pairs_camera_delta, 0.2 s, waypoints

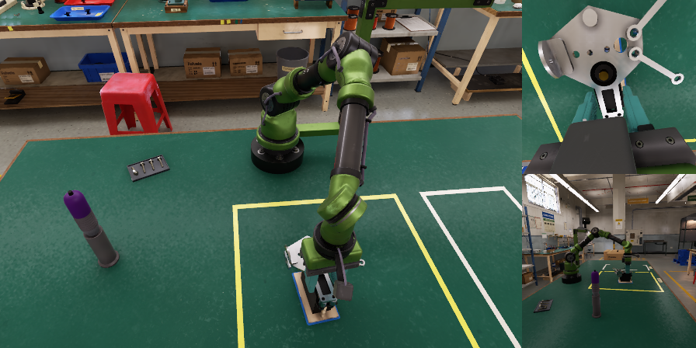R 122 210 638, 0 73 69, 98 -14 14, 42. Camera 683, 0 -73 -68

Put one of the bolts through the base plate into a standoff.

position x=-9 y=-27 z=-22 rotation rx=-0.2 ry=-4.2 rz=-4.1
